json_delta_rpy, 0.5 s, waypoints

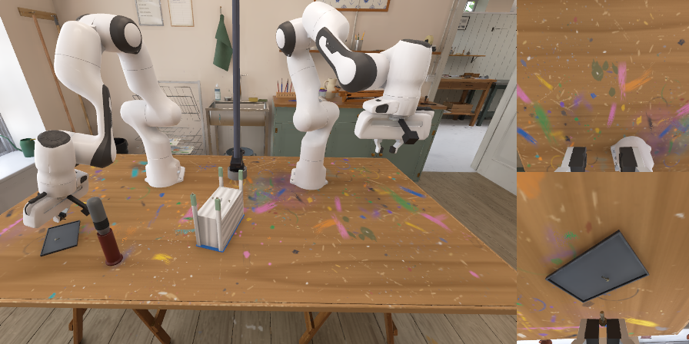R 486 -525 105, -3 -30 -95, 99 -10 0, 6. L 430 491 330, 1 0 -100, 0 -100 0, 27. Camera 1107 108 591, -89 0 -45, -1 100 1

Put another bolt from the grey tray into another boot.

{"right": {"position": {"x": -16.7, "y": 64.4, "z": 90.0}, "rotation": {"roll": 0.2, "pitch": 0.2, "yaw": -3.8}, "grip": 0.00}, "left": {"position": {"x": -0.1, "y": 0.0, "z": 0.1}}}
